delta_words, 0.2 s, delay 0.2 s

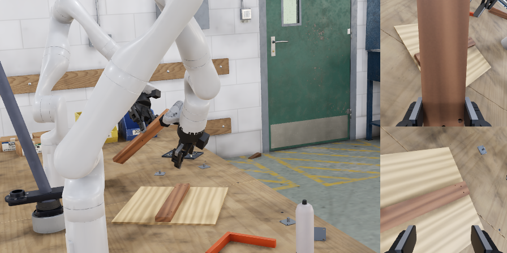R -39 415 1532, -20 79 58, 52 -42 75, 63. L -168 394 1842, 25 64 -72, -66 -43 -61, 43. Camera 584, -1 21 98, 100 5 0

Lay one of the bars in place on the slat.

R right 10 up 12 near 10 tipaway 3 cw 18 tipleft 18 L right 48 up 16 near 60 tipnear 18 ccw 13 tipleft 13 close 10
